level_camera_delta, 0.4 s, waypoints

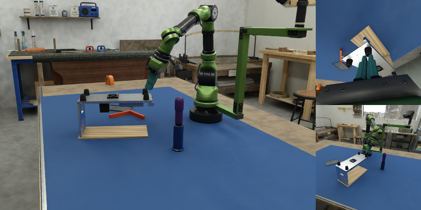R -33 249 1172, -37 92 15, -38 0 -93, 5. Camera 473, 0 27 96, 100 -1 0

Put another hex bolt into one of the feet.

R500507499500500500501
